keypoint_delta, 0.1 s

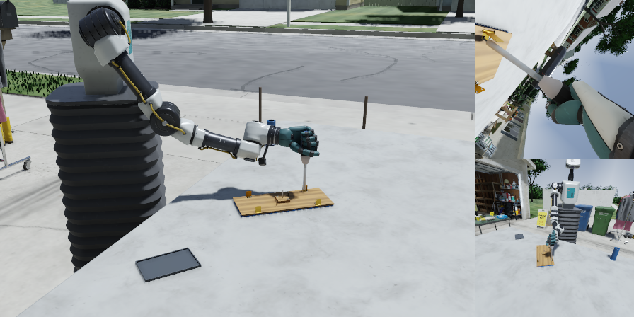R 249 515 1426, 58 6 -82, 82 4 58, 0, tips 35 64 102, 20 38 67, 6 36 68, -9 33 62, -23 34 56. Base. Camera 692, 0 35 94, 100 1 0

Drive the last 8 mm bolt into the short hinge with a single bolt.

R500501500500501500500501500t500501499i501509492m499509494r499510487l501509496 B500500500
